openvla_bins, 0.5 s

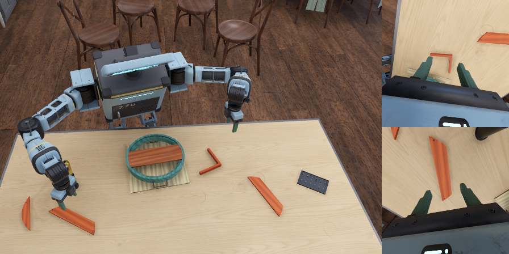R -545 328 1546, -3 70 71, 36 -66 66, 69. L 207 -9 1764, -3 70 72, 34 68 -65, 61. Base. Camera 1495, 3 -70 -71

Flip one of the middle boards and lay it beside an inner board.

124 142 135 129 140 140 160 128 128 128 128 128 128 141 128 128 128
